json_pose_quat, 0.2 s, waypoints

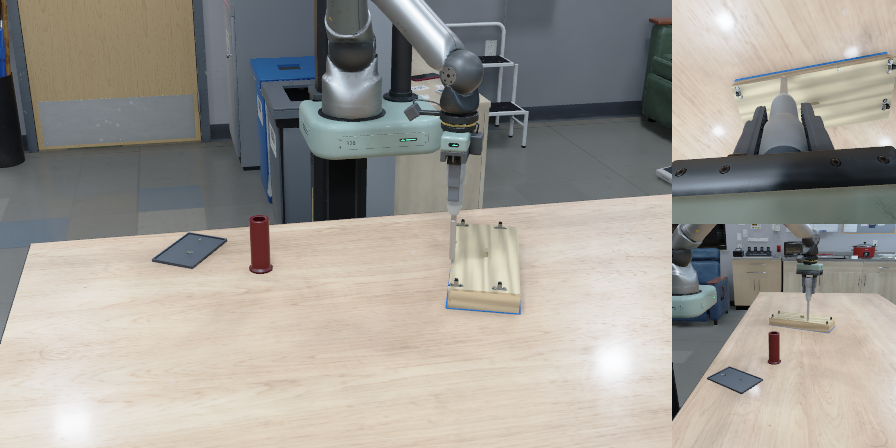R 596 81 193, 0 0 -100, -90 44 0, 35. Base. Camera 2040 -420 771, -90 17 -39, 19 98 0
{"arm": {"position": [0.596, 0.081, 0.193], "rotation": [0.000, -0.530, 0.848, 0.003], "gripper": 0.035}, "base": [0.000, 0.000, 0.000]}

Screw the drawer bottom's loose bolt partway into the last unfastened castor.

{"arm": {"position": [0.597, 0.082, 0.191], "gripper": 0.001}}
